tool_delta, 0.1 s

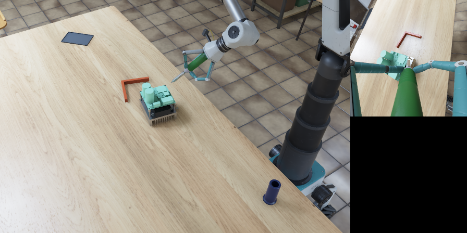R 50 961 1185, -66 74 14, 75 63 22, 22, tips 0 -17 165, 14 10 165, -16 10 166. Base. Camera 1141, 1 72 69, 100 -1 0

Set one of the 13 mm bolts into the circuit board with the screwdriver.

R500458484477512501485t500511494i474490479m525492488 B500500500
